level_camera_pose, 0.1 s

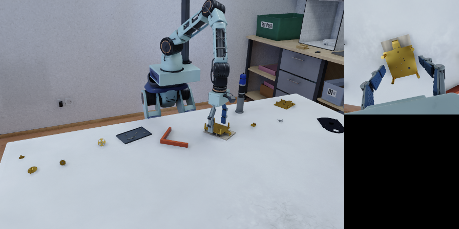R 216 628 1189, 0 100 0, -64 0 -77, 108. Base. Camera 663, 0 43 90, 100 1 0
R554657547500600500436500423108 B500500500

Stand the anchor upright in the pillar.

R554654547
